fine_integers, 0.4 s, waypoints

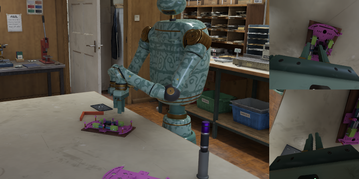R 363 -133 80, 0 -1 -100, 62 79 -1, 10. L 418 46 104, 1 1 -100, 78 63 2, 28. Base. Camera 1201 1593 626, -48 -85 -23, -87 49 1
36310,-13308,7971,-10270,-29688,107,972,41783,4642,10388,13448,28282,201,2829,0,0,0

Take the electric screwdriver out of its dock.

36305,-13313,7975,-10265,-29691,98,986,41712,5405,10469,12634,28624,249,3130,10,22,0
